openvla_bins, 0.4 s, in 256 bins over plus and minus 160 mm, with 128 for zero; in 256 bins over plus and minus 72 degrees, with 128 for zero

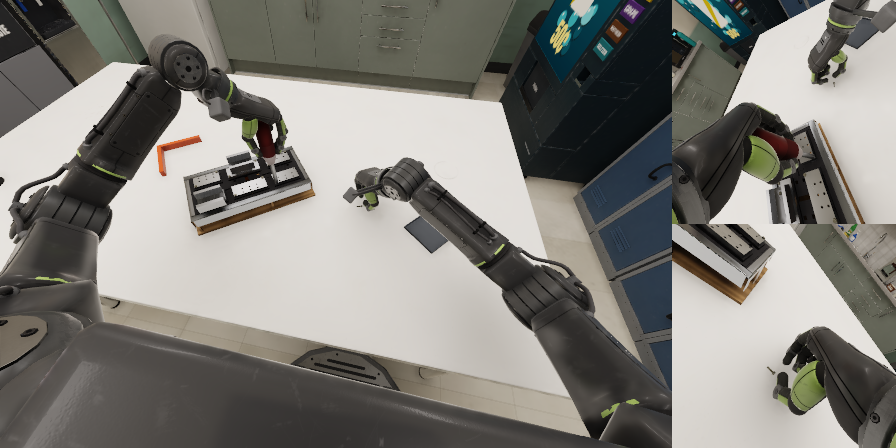R 76 -61 692, -2 52 85, -34 -81 48, 4, tips 17 33 106, 18 61 108, 6 43 74, -10 40 66, -21 39 60. L -151 -170 576, -5 55 83, -84 42 -33, 25, tips 15 -23 124, 24 -62 126, 6 -63 125, -10 -43 56, -22 -42 51. Base. Head 12 56. Camera 554, 0 -56 -83

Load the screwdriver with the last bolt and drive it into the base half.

125 134 132 128 128 128 10 128 128 128 128 128 128 128 128 128 128 128 128 128 128 128 128 129 129 128 128 128 28 128 128 128 128 128 128 128 128 128 128 128 128 128 128 128 128 128 128 128 128
